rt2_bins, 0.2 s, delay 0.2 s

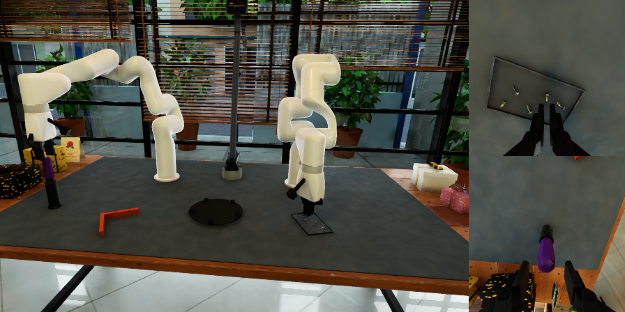R 432 -666 228, 0 0 -100, 100 10 0, 52. L 416 326 50, -2 2 -100, -77 -64 0, 8. Camera 1378 136 528, -95 -9 -29, -10 100 2

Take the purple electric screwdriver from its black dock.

0 127 128 112 128 128 128 107 128 128 128 128 128 128 230
